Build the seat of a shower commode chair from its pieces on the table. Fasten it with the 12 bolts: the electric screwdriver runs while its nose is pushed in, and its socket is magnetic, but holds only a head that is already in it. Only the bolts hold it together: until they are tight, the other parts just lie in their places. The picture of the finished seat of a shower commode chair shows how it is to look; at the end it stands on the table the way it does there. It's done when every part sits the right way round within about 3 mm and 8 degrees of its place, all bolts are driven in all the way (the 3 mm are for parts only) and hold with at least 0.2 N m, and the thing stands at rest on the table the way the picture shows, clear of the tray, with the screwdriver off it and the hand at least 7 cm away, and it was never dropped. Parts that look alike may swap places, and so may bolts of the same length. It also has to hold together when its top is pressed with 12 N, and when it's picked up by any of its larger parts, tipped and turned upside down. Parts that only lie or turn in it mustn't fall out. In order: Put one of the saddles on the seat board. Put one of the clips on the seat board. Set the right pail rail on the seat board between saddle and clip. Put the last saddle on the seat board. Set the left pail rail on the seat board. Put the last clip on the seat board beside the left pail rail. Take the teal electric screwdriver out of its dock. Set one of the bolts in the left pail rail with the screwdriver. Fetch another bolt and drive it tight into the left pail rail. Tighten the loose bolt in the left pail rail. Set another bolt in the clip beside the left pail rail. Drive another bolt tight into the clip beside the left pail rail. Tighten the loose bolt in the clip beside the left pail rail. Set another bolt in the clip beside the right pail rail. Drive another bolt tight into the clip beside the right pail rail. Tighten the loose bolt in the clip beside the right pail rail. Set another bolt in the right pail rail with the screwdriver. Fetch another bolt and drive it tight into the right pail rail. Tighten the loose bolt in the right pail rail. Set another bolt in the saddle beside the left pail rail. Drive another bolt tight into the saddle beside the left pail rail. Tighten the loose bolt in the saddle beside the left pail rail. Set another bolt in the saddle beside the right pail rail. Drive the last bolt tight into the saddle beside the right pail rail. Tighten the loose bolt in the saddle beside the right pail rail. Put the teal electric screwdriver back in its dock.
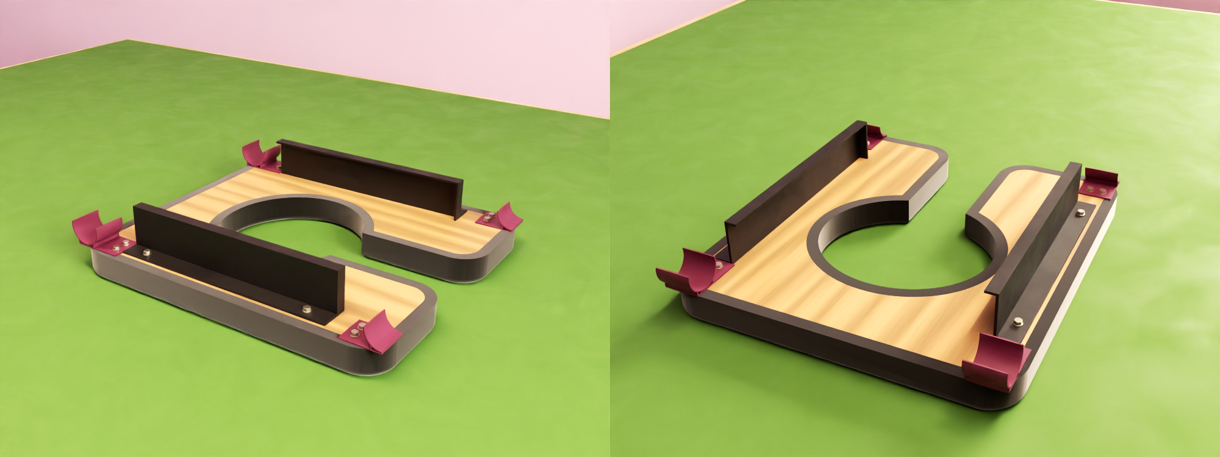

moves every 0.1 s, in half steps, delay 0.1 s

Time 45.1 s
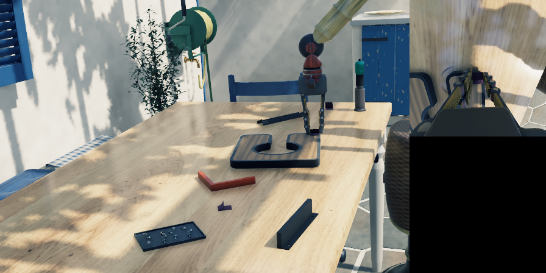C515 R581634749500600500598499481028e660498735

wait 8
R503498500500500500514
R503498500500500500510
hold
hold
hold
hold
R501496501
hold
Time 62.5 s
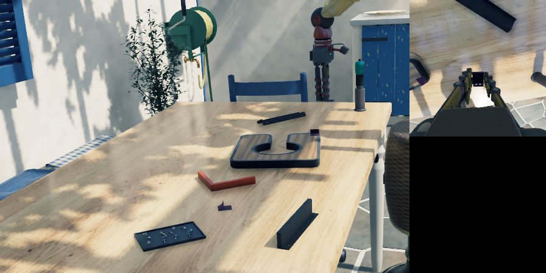C515 R598616796500600501548499588029e668493741

R474490396497460500500
R471488399499462501500
R472492400497462500500
R472494400496460502500
R474496396496458502500
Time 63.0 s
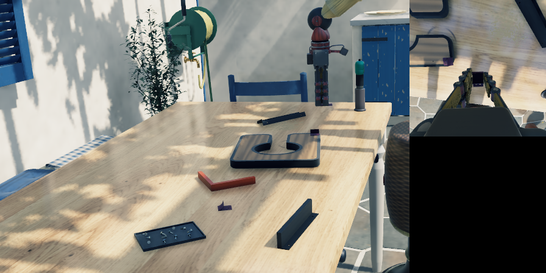C515 R591615769500600501513499599029e674492734

R475496395497460500500
R475498395497460500500
R474500396496458502500
R472498398496458502500
R472496398497458500500
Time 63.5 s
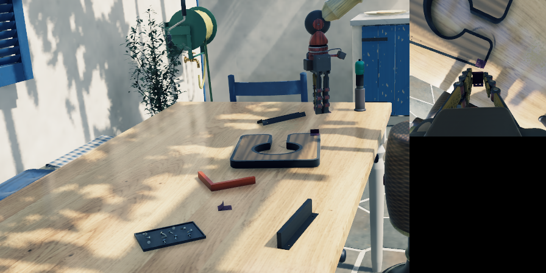C515 R584615741500600501475499597029e674492732

R472500400497458500500
R471502402497456500500
R468502402496456502500
R470502401497454503500
R470506401497454503500
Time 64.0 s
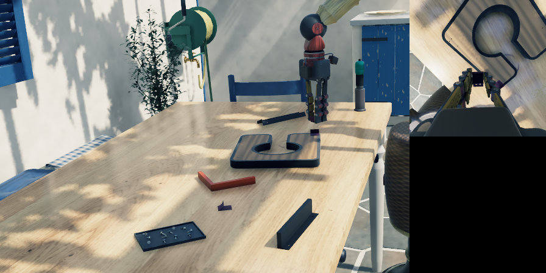C515 R575616712500600500436499577029e664493728

R472510400497454500500
R475514400497452500500
R478518403497450500500
R483526416499450501500e458524466
R486534430499452501500
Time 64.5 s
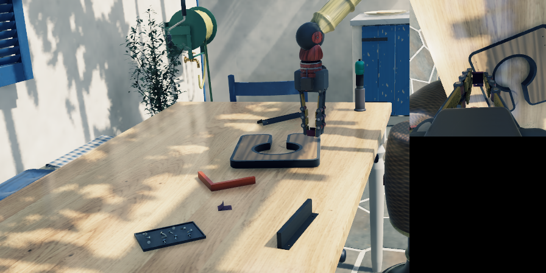C515 R569620688500600500411500546029e654495721

R488536451497460500500
R490534469497470500500
R497532486496484502500
R504526493499494501500
R506514497
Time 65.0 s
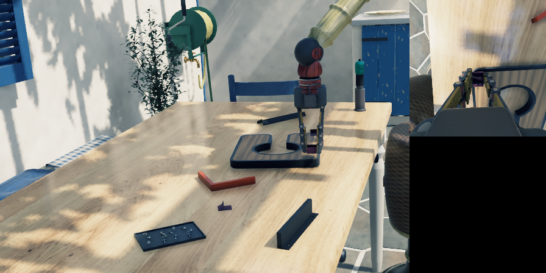C515 R567630678500600499402500520029e646500715

R504508498
hold
hold
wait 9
R503498500
R503500500499500501500
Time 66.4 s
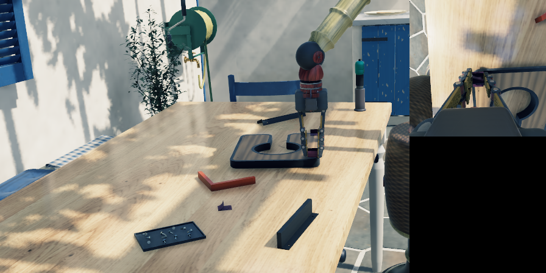C515 R567632678500600499402500520029e645501715

R503502500
R504502501500502503500
R503504500
R503504500
hold
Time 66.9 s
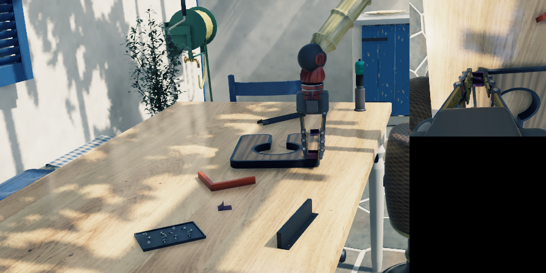C515 R568633678498600499402499521029e645501715

R501498501
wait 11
R504498501
hold
hold
hold
hold
hold
hold
hold
hold
hold
hold
R503498500
hold
hold
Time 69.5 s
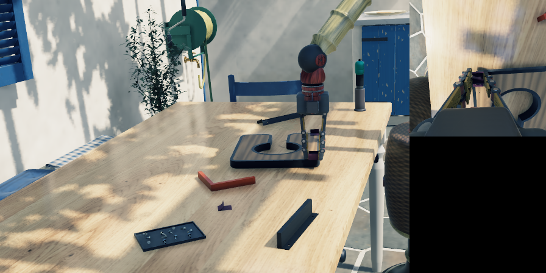C515 R568634678499600499402499521029e645501714

R501498501500498500514
R501498501500498500510
hold
hold
hold
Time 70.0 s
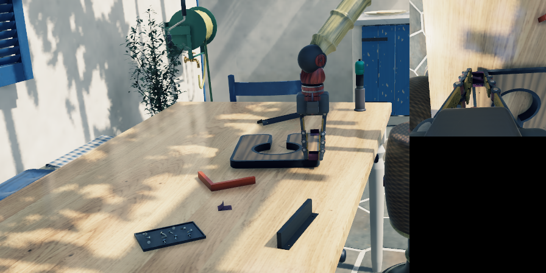C515 R568634678499600500402499520036e645501714

hold
R503492500
R503486500
R503474500
R501462501
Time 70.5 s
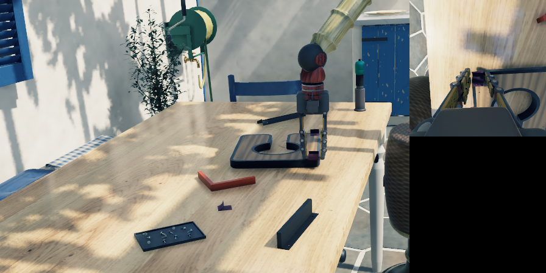C515 R568632677499600500402499520039e645501714

R501456501
R501458501
R503470500
R503486500
hold
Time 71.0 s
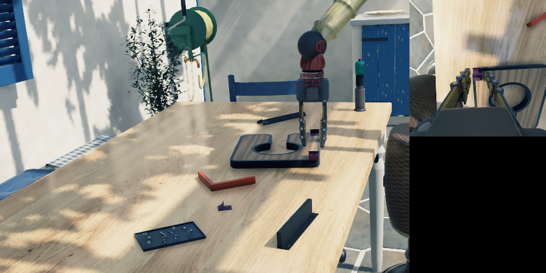C515 R568624677499600499402499520039e649498716

hold
R501496501
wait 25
R501496501499502501471
R502490510499504499500
R501482520500506497500
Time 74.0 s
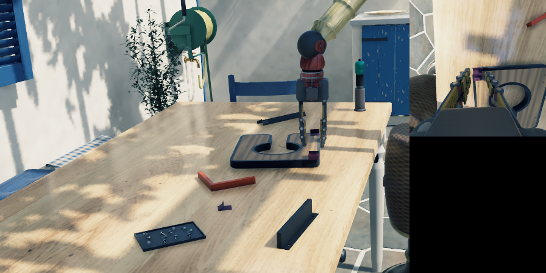C515 R568624678498600499402499521039e649498717

R500474538500510497500
R499468557501514496500
R501464578501518493500
R499468592501518493500
R499476598501518493500
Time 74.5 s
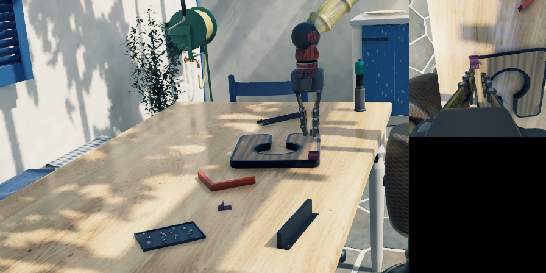C515 R567618689502600499405502531011e652496721

R499480600501516493500
R498484602501516493500
R497488603500516494500
R501492605500514494500
R502490606501514496500
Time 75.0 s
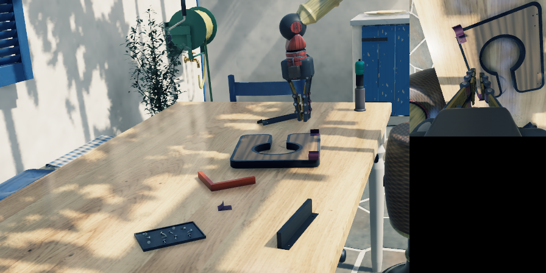C515 R566613716508600497411509545009e653494728

R499490606501514496500
R497492606500514494500
R497496606500514494500
R498496605500514494500
R499496603500514494500
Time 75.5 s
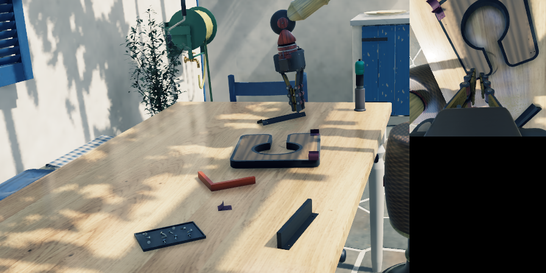C515 R565612746513599493419514557009e648495737

R502498603500514494500
R499500603500514497500
R498500605498514496500
R497502603498514496500
R497506603498512496500
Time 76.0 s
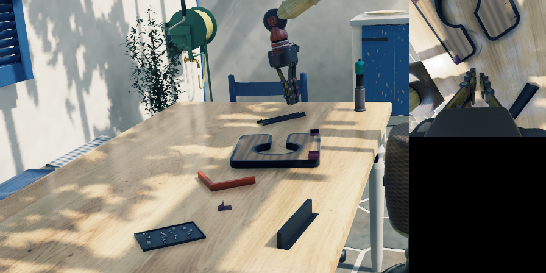C515 R565612770515598489427519566009e643497745

R499504603497512497500
R501504605497514497500
R499506603497514497500
R498510602497514497500
R495514602497516497500
